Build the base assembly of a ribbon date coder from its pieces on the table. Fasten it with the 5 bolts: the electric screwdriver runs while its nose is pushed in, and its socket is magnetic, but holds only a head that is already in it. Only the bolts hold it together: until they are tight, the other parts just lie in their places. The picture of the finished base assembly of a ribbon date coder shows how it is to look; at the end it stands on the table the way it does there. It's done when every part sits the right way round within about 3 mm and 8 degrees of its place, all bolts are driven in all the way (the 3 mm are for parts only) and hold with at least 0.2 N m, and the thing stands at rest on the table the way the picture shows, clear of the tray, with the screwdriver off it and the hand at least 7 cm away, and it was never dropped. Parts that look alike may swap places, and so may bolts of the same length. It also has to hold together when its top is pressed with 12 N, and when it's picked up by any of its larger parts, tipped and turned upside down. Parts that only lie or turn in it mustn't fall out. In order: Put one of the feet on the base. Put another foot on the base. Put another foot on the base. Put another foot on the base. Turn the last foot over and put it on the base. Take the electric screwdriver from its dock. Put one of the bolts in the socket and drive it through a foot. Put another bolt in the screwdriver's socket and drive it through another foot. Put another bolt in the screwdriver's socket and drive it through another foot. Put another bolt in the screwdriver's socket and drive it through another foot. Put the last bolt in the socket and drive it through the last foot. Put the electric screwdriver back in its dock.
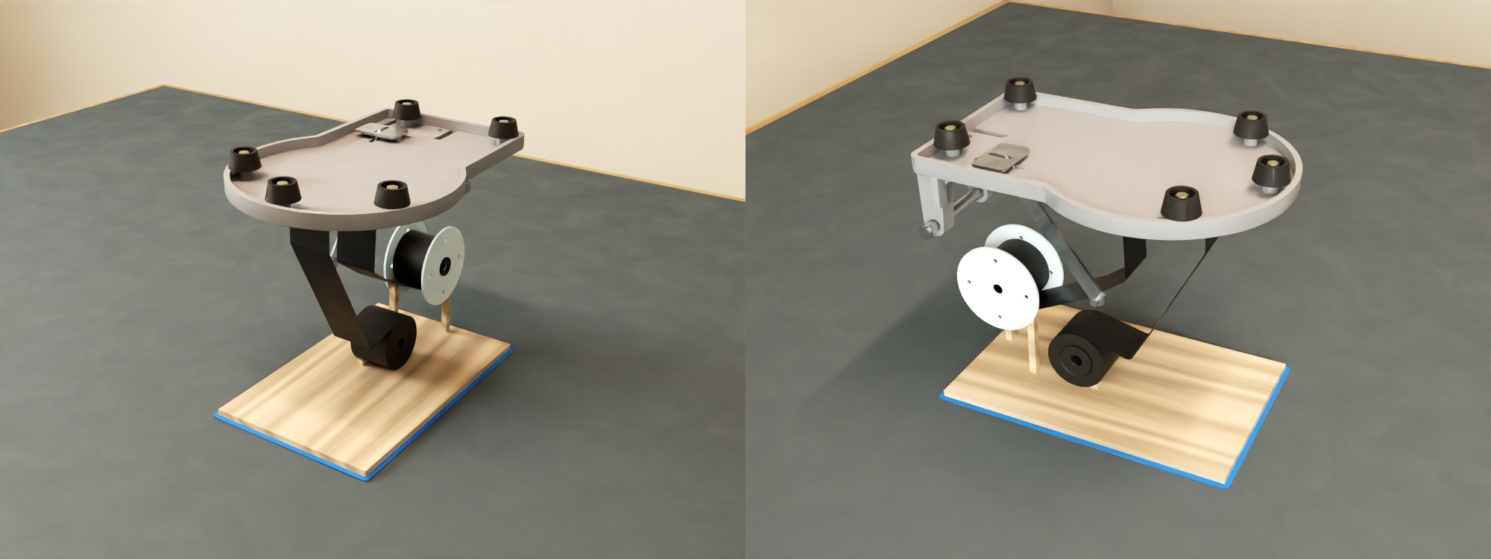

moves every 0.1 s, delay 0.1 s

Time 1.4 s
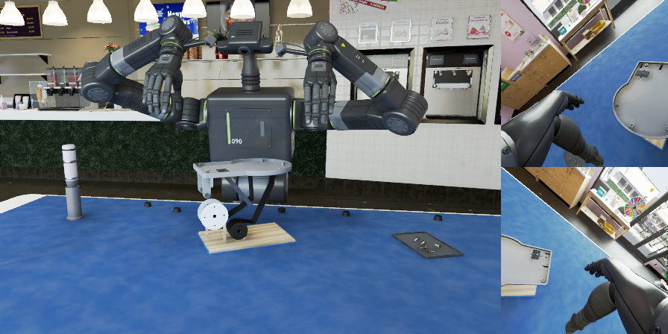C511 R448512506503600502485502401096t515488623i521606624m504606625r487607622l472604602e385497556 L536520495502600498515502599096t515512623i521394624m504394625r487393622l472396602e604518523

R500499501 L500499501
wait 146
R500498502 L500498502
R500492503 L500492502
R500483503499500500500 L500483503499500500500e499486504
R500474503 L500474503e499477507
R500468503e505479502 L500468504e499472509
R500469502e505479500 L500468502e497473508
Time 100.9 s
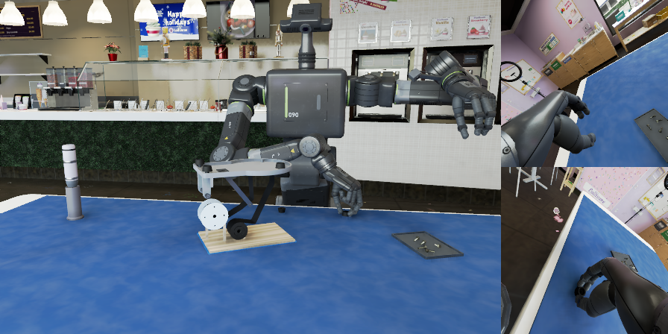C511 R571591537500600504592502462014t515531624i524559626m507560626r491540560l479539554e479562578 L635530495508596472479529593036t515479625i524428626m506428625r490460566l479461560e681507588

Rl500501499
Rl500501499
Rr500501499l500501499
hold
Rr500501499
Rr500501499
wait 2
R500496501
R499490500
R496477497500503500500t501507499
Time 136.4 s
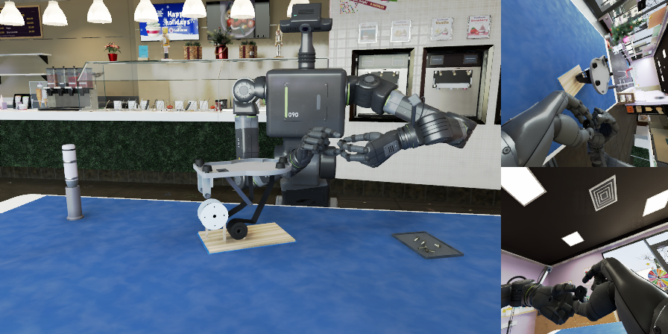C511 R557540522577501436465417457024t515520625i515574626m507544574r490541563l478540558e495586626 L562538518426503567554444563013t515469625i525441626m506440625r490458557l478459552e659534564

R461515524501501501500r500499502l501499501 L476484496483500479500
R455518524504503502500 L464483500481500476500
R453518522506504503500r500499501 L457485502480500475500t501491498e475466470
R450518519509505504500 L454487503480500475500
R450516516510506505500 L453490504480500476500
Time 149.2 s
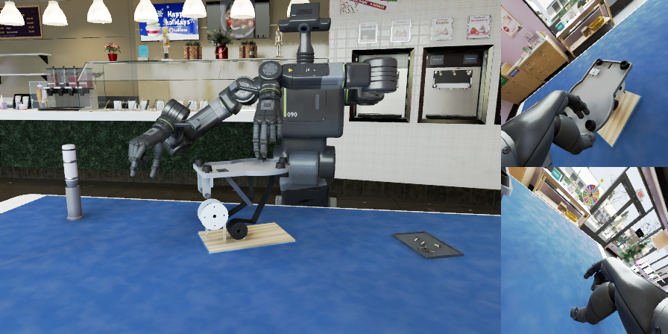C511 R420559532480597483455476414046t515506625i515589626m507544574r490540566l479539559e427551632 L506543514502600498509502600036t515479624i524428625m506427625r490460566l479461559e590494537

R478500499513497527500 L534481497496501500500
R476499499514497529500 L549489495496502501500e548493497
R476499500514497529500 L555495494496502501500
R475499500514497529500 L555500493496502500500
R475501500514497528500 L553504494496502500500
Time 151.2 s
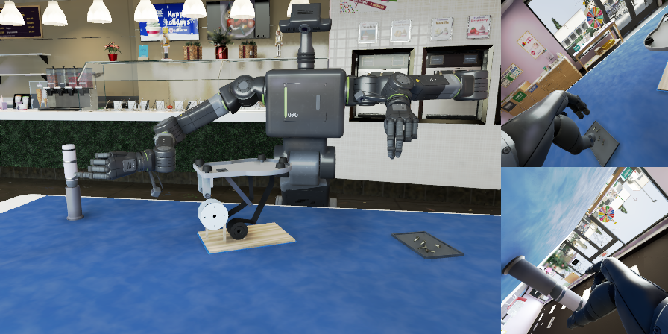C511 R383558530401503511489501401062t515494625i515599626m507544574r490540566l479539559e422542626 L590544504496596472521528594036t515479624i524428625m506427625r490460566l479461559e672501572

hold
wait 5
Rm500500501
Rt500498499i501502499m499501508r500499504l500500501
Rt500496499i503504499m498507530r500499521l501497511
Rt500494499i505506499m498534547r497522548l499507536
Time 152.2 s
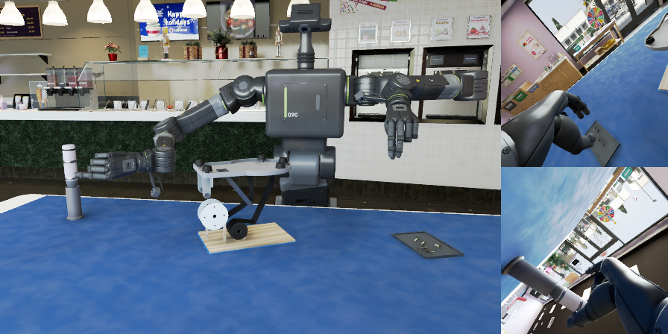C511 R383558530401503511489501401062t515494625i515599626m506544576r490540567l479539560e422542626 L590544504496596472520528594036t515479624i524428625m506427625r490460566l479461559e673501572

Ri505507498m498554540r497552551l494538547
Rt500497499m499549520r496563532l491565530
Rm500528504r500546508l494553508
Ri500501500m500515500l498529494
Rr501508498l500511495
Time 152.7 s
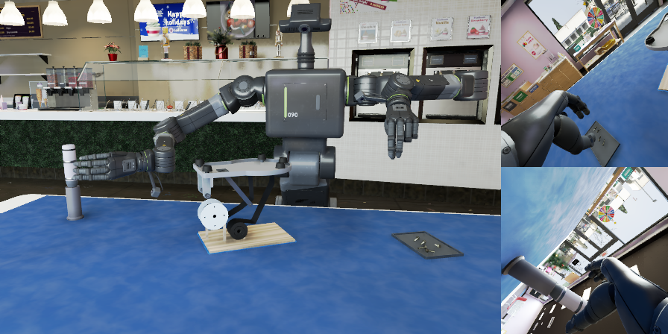C511 R383558530401503511489501401096t515488623i521605624m504599626r486599623l472594607e422542626 L590544504496596472520528594036t515479624i524428625m506427625r490460566l479461559e673501572

Rl500505497
Rl501502499
hold
hold
hold
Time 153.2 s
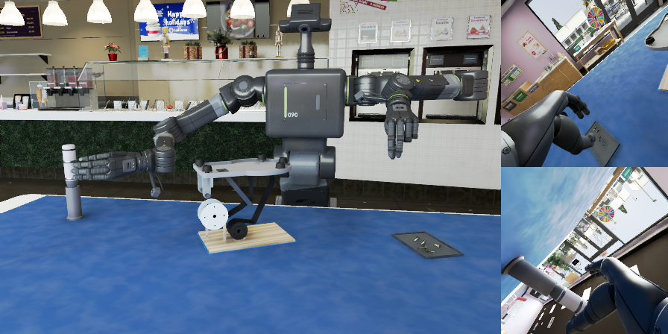C511 R383558530401503511489501401096t515488623i521606624m504607625r487607622l472604603e422542626 L590544504496596472520528594036t515479624i524428625m506427625r490460566l479461559e673501572

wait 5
R498499501t500507502i500497501m500496500r500497500l500498501
R489499505i500495502m500495500r500495500l500497502
R477499509i500496501r500495500
R467499511t500501501m500501500r500496500l500498501
R462498511t500507501i500499500m501500500r500496500l500497502
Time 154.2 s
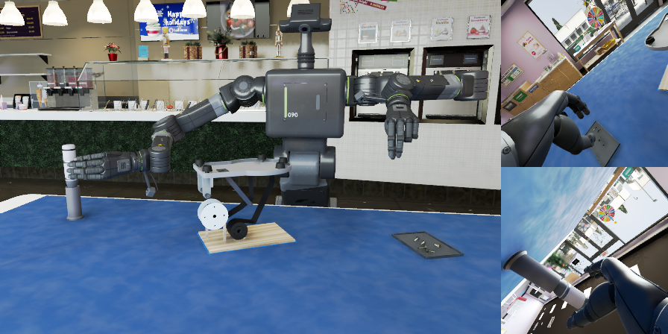C511 R377558532401503511489501401091t515494625i521599626m504602625r487602622l472601604e421541627 L590544504496596472520528594036t515479624i524428625m506427625r490460566l479461559e673501572

R460498509t500517502i500496501m500497500
R462498506t501518502i500496501m500495500
R469499503t501523500i500493501m500494500
R476498503t501514499r500499500
R484498502t500513498i500493500m500495500r500498500l500499500
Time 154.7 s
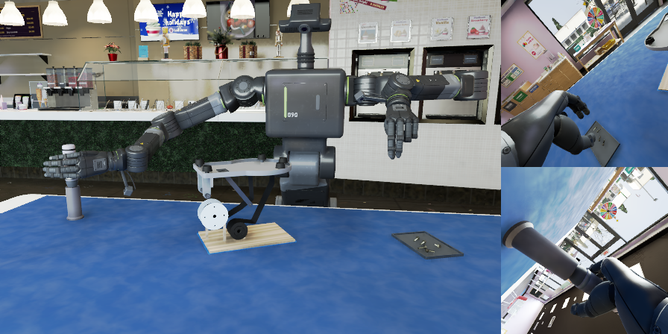C511 R360558535401503512489501401066t516514627i521592628m504598625r487598622l472597606e419537629 L590544504496596472520528594036t515479624i524428625m506427625r490460566l479461559e673501572

R490497502t501514496i500489499m500489500r500495500l500497501 L501499501
R496498501t499487498i500500498m500489500r500487500l500491503
Ri500503498r500489500
Ri500503498
hold
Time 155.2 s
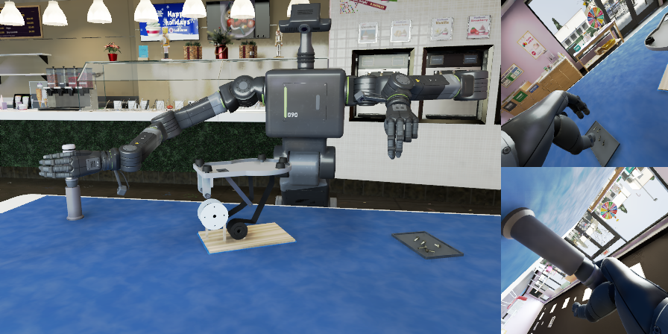C511 R355558535401503511489501401054t515516624i521585627m504586625r487587622l473586610e419536629 L590544504496596472520528594036t515479624i524428625m506427625r490460566l479461559e673501572

hold
Rl499504498
Rl499504498
Rl498505497
Ri500499500l499503499
Rt504508500i500482495m500492498r500497500
Rt512527496i500460476m501474487r500483494l502489501
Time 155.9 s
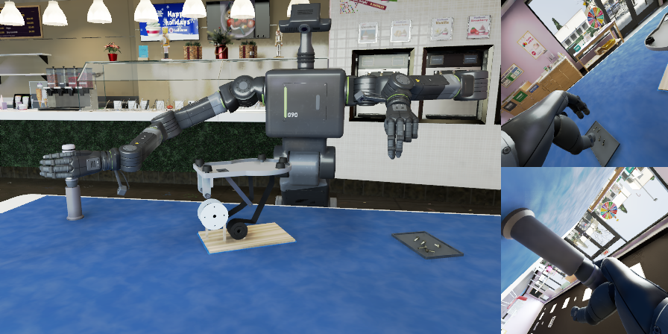C511 R355558535401503511489501401060t515510624i521584625m504585625r488585622l472587609e419536629 L590544504496596472520528594036t515479624i524428625m506427625r490460566l479461559e673501572

Rt513541489i500460452m501456459r502455471l505463493
Rt514543482i499478448m501465446r503456448l507449467
Rt509530482r502475447l504464450
R501499500t503516488l500489456
Rt503509492i500505488m500501489r500502483l498504474
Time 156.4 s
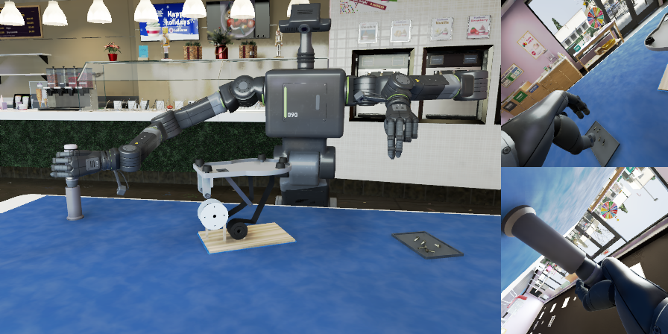C511 R354558536401503512488501401000t532556609i520539577m505539577r490536575l479535579e419536629 L590544504496596472520528594036t515479624i524428625m506427625r490460566l479461559e673501572

Rt501506495i500505486m500501489r500503483l498507478
Rt499505496i501506486m500502488r500504483l499508478
Rt501507495i501506484m500503487r500505482l500508477
Rt501507495i501508485m500504486r500506481l500508477
Rt502508494i501508483m500504485r499507480l501507478
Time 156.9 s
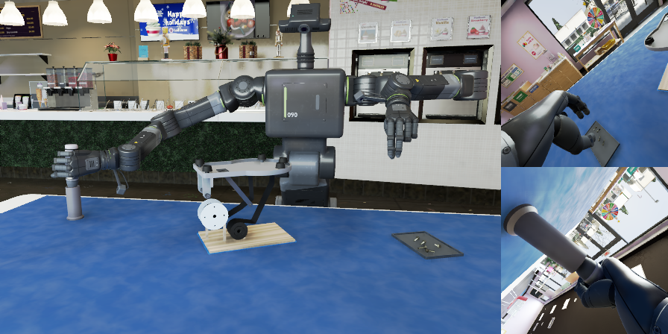C511 R354558536401503511489503401000t532559605i520538575m505537575r490534572l478533571e418536630 L590544504496596472520528594036t515479624i524428625m506427625r490460566l479461559e673501572

Rt502508494i501508483m500505485r499509482
Rt502509495i501509483m500506484r499509479l500508477
Rt502509495i501509483m500506483
Rt502510495r499509480l500508476
Rt501511494i501509482r499509478l500509475
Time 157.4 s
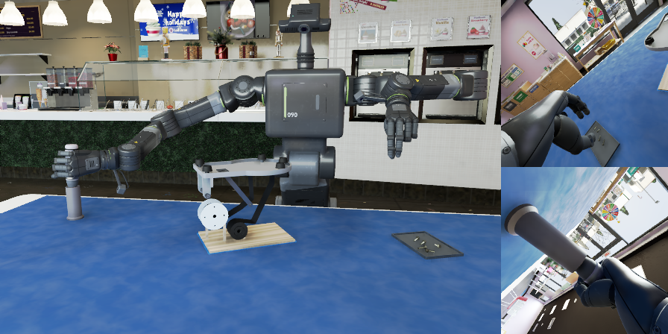C511 R354558536401504511489504401000t534560604i520537574m505536574r491533571l479532570e418535630 L590544504496596472520528594036t515479624i524428625m506427625r490460566l479461559e673501572

R504498498t501512493m500506483r499509479l500509476
R504493498r499509478l500509475
R504486498t500513491i500509482m500506482
R504474498
R504464498m500506482r499510478
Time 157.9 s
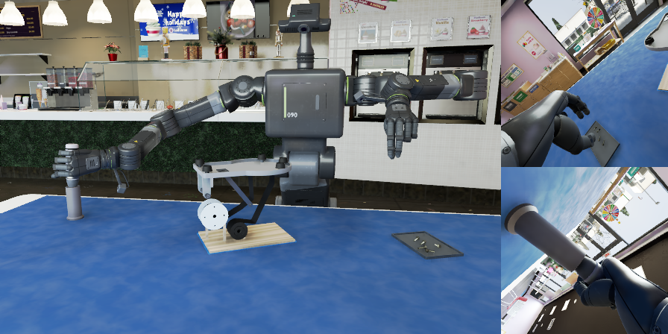C511 R355557536401503511489504401000t535561604i520537573m506536573r491532570l479531569e418535630 L590544504496596472520528594036t515479624i524428625m506427625r490460566l479461559e673501572

R501457499i500508481m500506481r499510477l499510475
R500456499l499510476
R500454499e494481502
R505454497t500512492i501509481m500507481r499510477
R520459493t499512493r499510476l499511476
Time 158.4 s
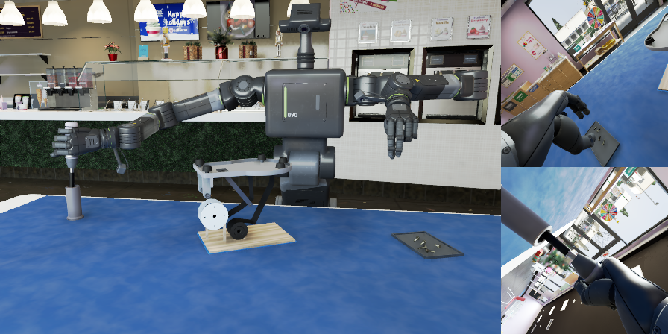C511 R356539536401503510490505401000t535563602i520536573m506535572r491531569l479530568e415526632 L590544504496596472520528594036t515479624i524428625m506427625r490460566l479461559e673501572

R537466488496500500500i501508480m500507481
R547474486498496500500
R550478486499492500500
R550481486500490500500
R550481485500489499500t497511492m499507481
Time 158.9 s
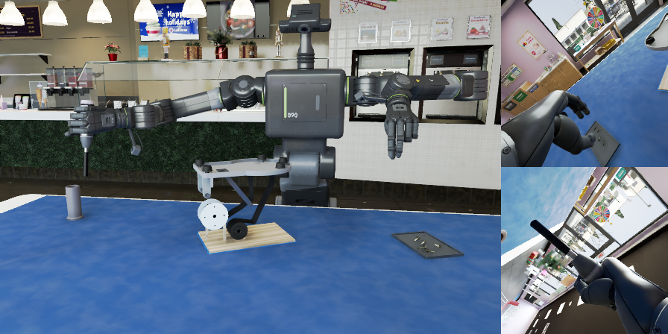C511 R372525530400503504496503400000t536564603i520536572m506534572r491530568l479529567e414524631 L590544504496596472520528594036t515479624i524428625m506427625r490460566l479461559e673501572

R551482485500488499500
R551483486500488499500
R550484487500488499500
R550483487500488499500e502502489
R550483487501487499500t497510493
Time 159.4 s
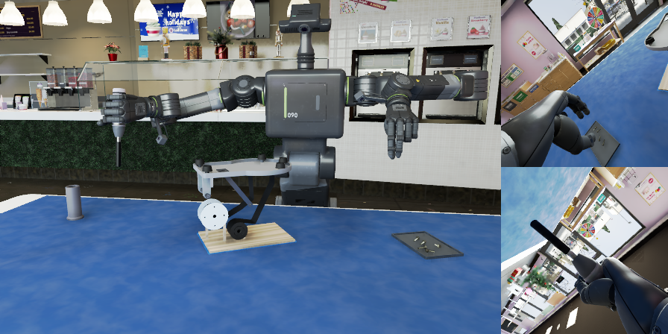C511 R395518524401504486514503401000t535565602i520536572m505534571r491530568l479529567e415525628 L590544504496596472520528594036t515479624i524428625m506427625r490460566l479461559e673501572

R551482487501487500500
R550483486501486500500t497510494
R549482487501486499500i500509480l500512477
R548481487502486499500r499512478
R549482488503486500500
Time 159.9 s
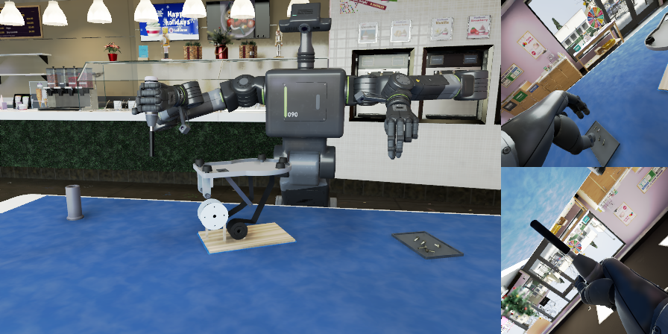C511 R420510517407504465535504407000t535565602i520536572m505534571r491530568l479529567e417528620 L590544504496596472520528594036t515479624i524428625m506427625r490460566l479461559e673501572

R549482487503485500500
R549482486503484500500
R549482486503484499500
R547483487503484499500i501508479m500508482
R542485489503485499500t498510493l499512477
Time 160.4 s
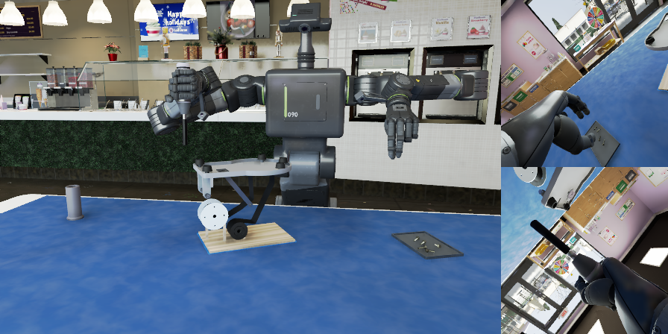C511 R447501509420506440560509420000t534564603i519536572m505534571r491530568l480529567e421529607 L590544504496596472520528594036t515479624i524428625m506427625r490460566l479461559e673501572

R535487492502486500500
R525490495502489500500
R515494497501491499500m499508482
R506496499501495499500l498511477
hold
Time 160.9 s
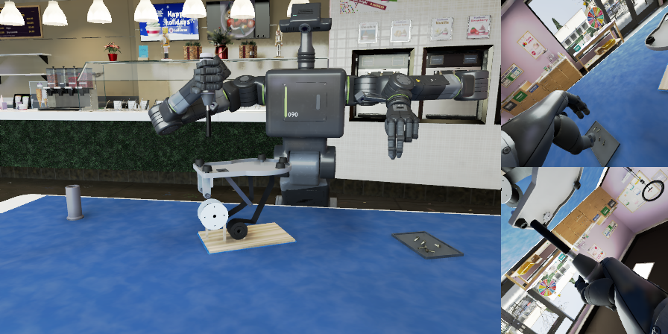C511 R463496504434508425575512435000t535564602i520536572m506534571r491530568l479529567e424527600 L590544504496596472520528594036t515479624i524428625m506427625r490460566l479461559e673501572

hold
Rr498512478
R500499501501500499500t498510494
hold
hold
hold
hold
hold
hold
Rr499512478
Rm500508483l499512477
hold
hold
Ri501508479
Rt497511493
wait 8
Rt498511492i502508479m499508483
hold
hold
hold
Rt497511493
hold
Ri501508479
hold
hold
hold
hold
hold
Rl498511477
Rr498512479
Rt496511493
hold
hold
B503506500
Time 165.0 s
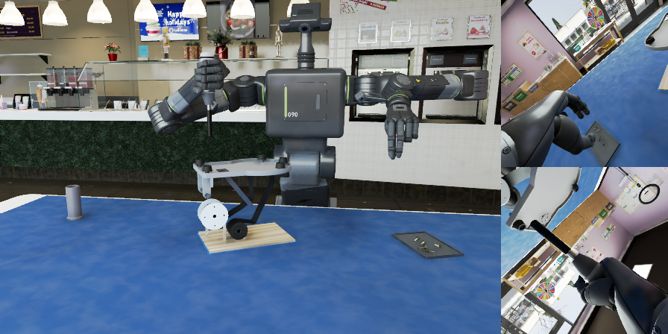C511 R463496504436509424576512437000t534564603i520536572m505534571r491530568l479528567e424527600 L590544504496596472520528594036t515479624i524428625m506427625r490460566l479461559e673501572

B510519500
Rl499512477 B517533500
Rt497511493 B522542500
B524545500
B523542500
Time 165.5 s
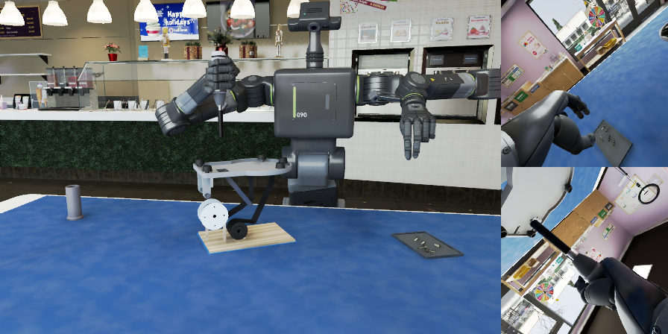C511 R474496496436508424577512437000t534564603i520536572m505534571r491530568l479529567e435527591 L601544496496596472520528594036t515479624i524428625m506427625r490460566l479461559e684501564

Rm500508484 B518533500
B511519500
Rt498511492
hold
hold
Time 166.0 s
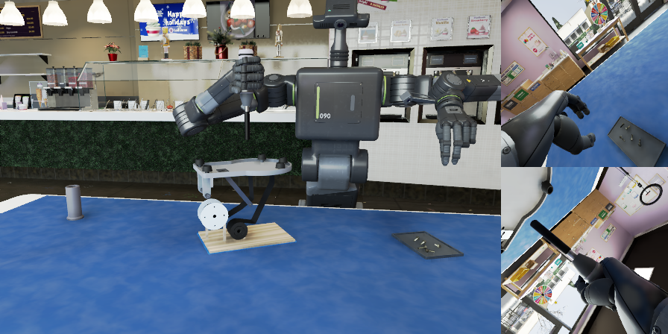C511 R489496485435509424576512437000t534564603i520536572m506534572r491530568l479529567e448527582 L615545485495596472520528594036t515479624i524428625m506427625r490460566l479461559e697500553

hold
hold
hold
hold
Rt498510493
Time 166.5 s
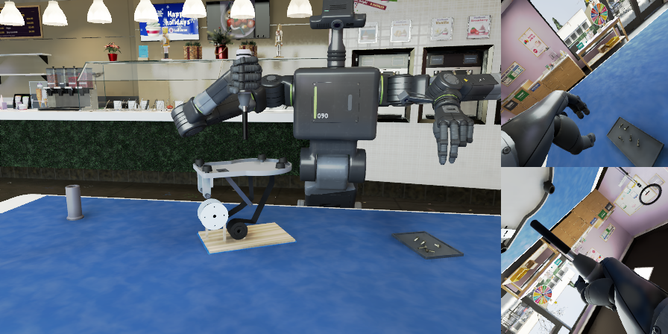C511 R488496485436509424576512437000t535564602i520536572m506534572r491530568l479529567e448527581 L614544485496596472520528594036t515479624i524428625m506427625r490460566l479461559e697501554

hold
Rr499512479
Ri501509479
hold
hold
Rt498510494
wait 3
Rl498511477
hold
Rm499508483
Rt499510493
hold
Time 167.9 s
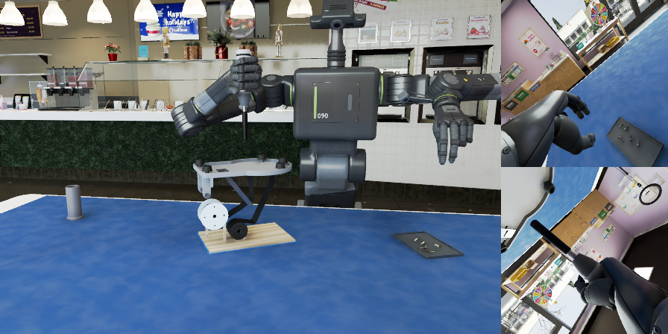C511 R487496486436509424576512437000t536564603i520535572m505534572r491530568l479528567e448527581 L614544485496596472520528594036t515479624i524428625m506427625r490460566l479461559e697501554

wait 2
Rl499512477
hold
Li500499500
Rt498510494 Lt500505501i499493501m500507497
Ri500509479 Lt500516502i496482502m499518484
Lt501523501i496473500m500527466
Lt501525499i495476498m501522460
Rr498512479 Lt500520497i494485496m501508471
Lm501503486
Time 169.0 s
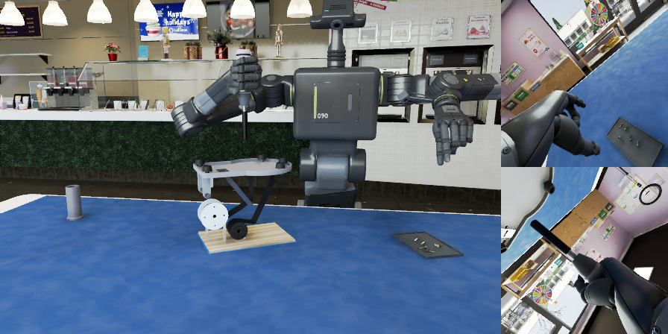C511 R487496486436509424576512437000t536564603i519535572m505534572r491530568l479528567e448527581 L614544485496596472520528594058t515501626i520401626m506455592r490460566l479461559e697501554

Lm500501494
Ri501509480 Lm500500495
Rl498512477
hold
hold
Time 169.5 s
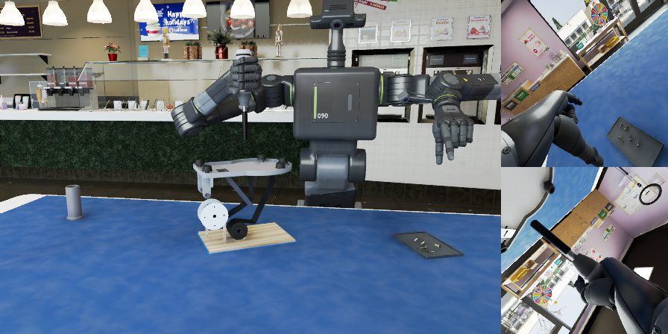C511 R487496486436509424576512437000t536564603i519535572m505534572r491530568l479528567e448527581 L614544485496596472520528594072t515512623i515395623m506456574r490460566l479461559e697501554

hold
Rt497510493
hold
Lt500499500i500502501
Rr499512479 L501502501501499500500t500494501i500513502
L502508501502496501500t500489502i500518497
L503518500504492502500t500486501i500515495
L503528499505488503500t500487496i500511488
Rt498510494m500508483 L505536498507485504500t500489492i501511486
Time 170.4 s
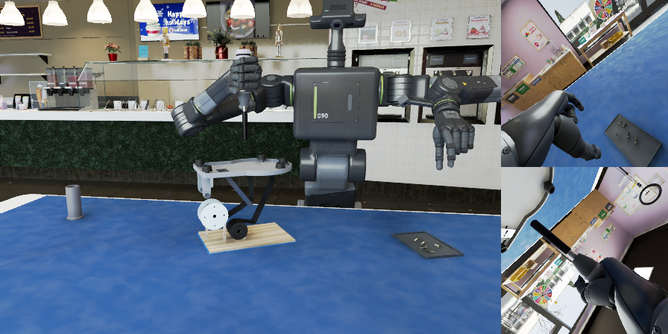C511 R487496486436509424576512437000t535565602i519536572m505534572r491530568l479528567e448527581 L615549485496597475513525596050t515499625i515414620m506456574r490460566l479461559e696502553

Rl499512477 L507540498508484505500t500489485i501511489
L509541498509483507500t501491486i502510495
L510541499509482508500t501489490i501509499e495511494
L510538500509483508500t501489496i501512500
L508534501507486507500t501490499i501511500
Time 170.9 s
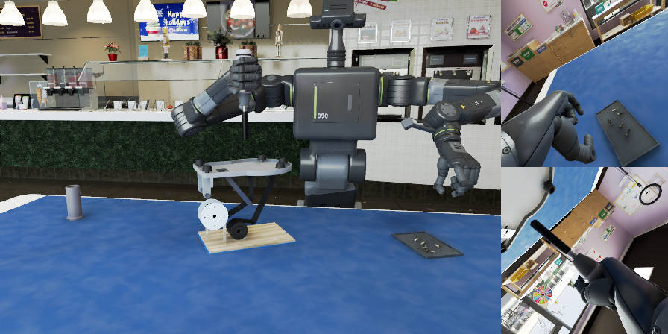C511 R487496486436509424576512437000t535564603i519536572m506534572r491530568l479528567e448527581 L619570484490599488483510598024t516482607i517431608m506456574r490460566l479461559e693508548

L506527502505490505500t501490499i501505499
L504518502503494503500i501504499
Ri502509480 L502510501t500494500i500502500
Rt499510493 L500503501500499501500t500499500i500501500
Lt500502499i500504499m500500498r500500498l500500499
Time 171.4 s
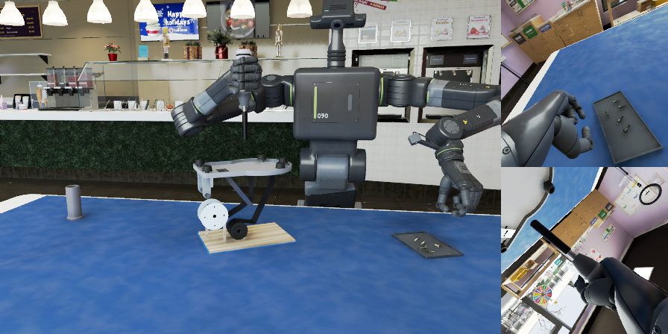C511 R487496486436509424576512437000t535564603i520536572m506534572r491530568l479528567e448527581 L620580484485599493470502595007t517470607i518440608m506456574r490460566l479461559e692512548

Lt501500498i501504498m500500497r500500497l500500497
Rr498512479 Lm500500497
Lm500500497r500500497l500500498
Ri501509480 Lt500499500i500501500m500500497r500500497l500499498
Rl498512477 Lm500500497l501499498
Lt500499500m500500497r500500497l500499498
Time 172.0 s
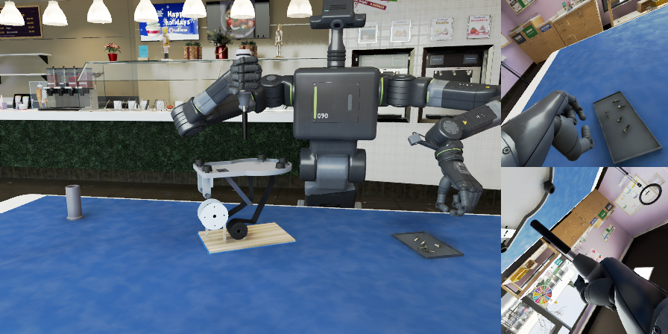C511 R487496486436509424576512437000t536564602i520535572m506534572r491530568l479528567e448527581 L620580484484598493470502595004t518469605i519444606m506456570r490460562l479460556e692512548

Lm500500497l500499498
Rt497510493 Lt500499500m500500497r499499498
Lt499498501i499496502m500500503r500500504l500501503
hold
Lt500499501m500500504
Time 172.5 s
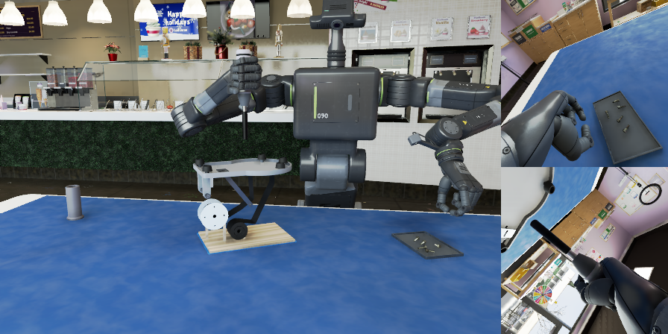C511 R487496486436509424576512437000t536565602i520535572m506534572r491530568l479528567e448527581 L620580484484598493470502595002t518467605i519443607m506456566r490459559l479459554e692512548

Rt498509494i501509480 Li500499500m500500502r500500502l500500502
Rm499508484 Lm500500502r500500503l500501503
Lm500500502
Lm500500502
Rt498509495 Lm500500502
Lm500500502
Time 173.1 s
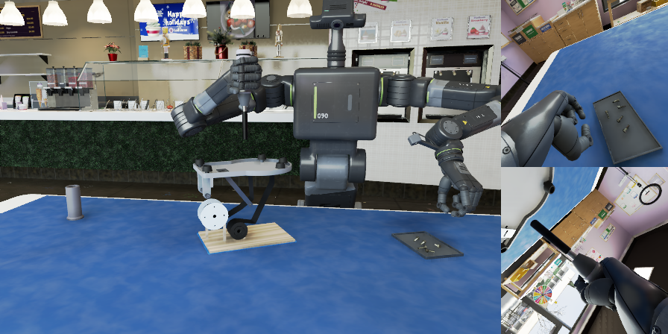C511 R487496486436509424576512437000t536565602i520535572m505534572r491530568l479528567e448527581 L620580484484598493470502595003t518466606i518440608m506457572r490460566l478461559e692512548

Lm500500502
hold
hold
Rr499512479
hold
hold
Rm499508483
hold
hold
hold
hold
Rl499512477
hold
hold
hold
hold
Rm500508483r498512479
hold
hold
Rt498510493l498512477
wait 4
Ri500509480
hold
hold
Rt498509494i501509480
hold
hold
Rr499512479
hold
L500498501500502500500
L500497500500506500500
L499497499500513499500
Rl499512477 L498498499500521499500
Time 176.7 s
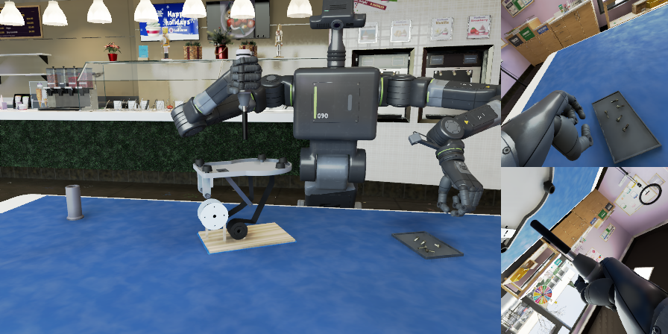C511 R487496486436509424576512437000t536565602i519535572m506534572r491530568l479528567e448527581 L620580484484599493473502596003t518466606i518440608m506457574r490460566l478461559e692512548

L496499499500528499500e506492507
L494500499500531500500
L493501498499530500500
L492502499499528500500
L492502500500526499500
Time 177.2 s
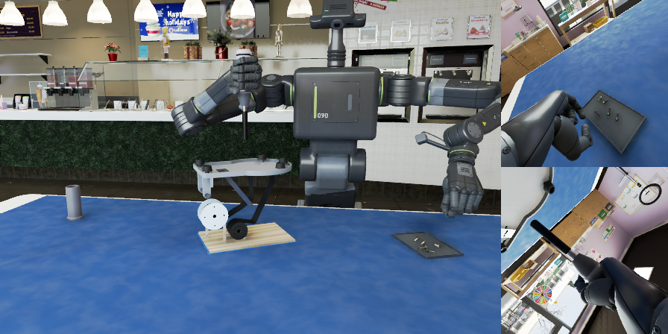C511 R487496486436508424576512437000t536565602i519535572m506534572r491530568l479528567e448527581 L617581484485599501522502597003t518466606i518440608m506457574r490460566l478461559e694509551

Rm499508484 L492502500500524499500
L492502500499522499500
L492503500499521500500
Rl498512477 L492502500499521500500
L492503501500521500500
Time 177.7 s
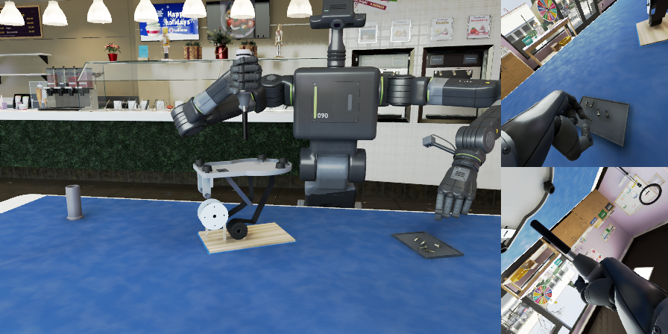C511 R487496486436509424576512437000t536565602i519535572m505534572r491530568l479528567e448527581 L614582485487599506555502583003t518466606i518440608m506457574r490460566l478461559e692508547

Rr498512479 L491503501500522500500e490503489
Rt497509495 L491504501500523499500
L490504501499526499500
L488504501499528500500
L487505501499531500500
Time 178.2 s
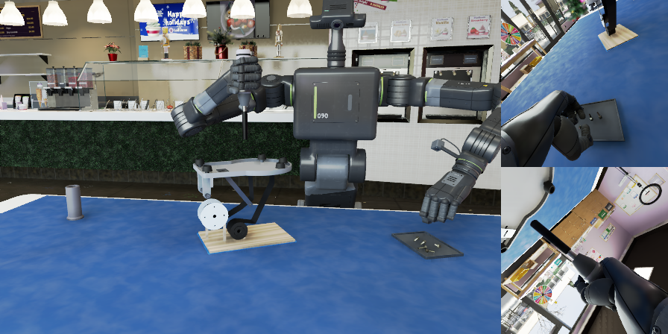C511 R487496486436509424576512437000t535564603i519535572m505534572r491530568l479528567e448527581 L610585485492599511585501552003t518466606i518440608m506457574r490460566l478461559e687511542

Ri502509481 L486506501499534500500
L485507501499537500500
L485508501499540500500e461512475
L487508502499539500500
Rt498510493 L489508501499536500500
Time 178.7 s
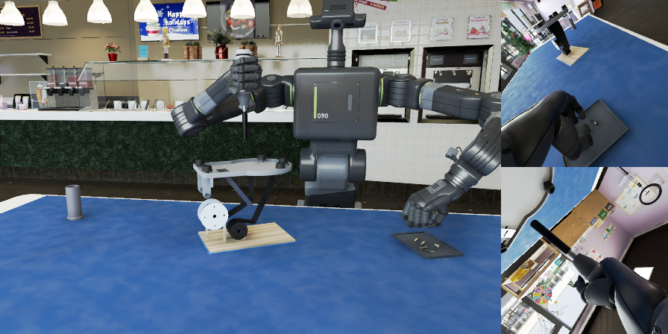C511 R487496486436509424576512437000t535564603i520536572m505534572r491530568l479528567e448527581 L605588485499599512600501501003t518466606i518440608m506457574r490460566l478461559e673518532

Rm500508483 L493507501500530501500
Rl499512477 L497505501500521500500
L499503501499513500500
L500500501499506500500
hold
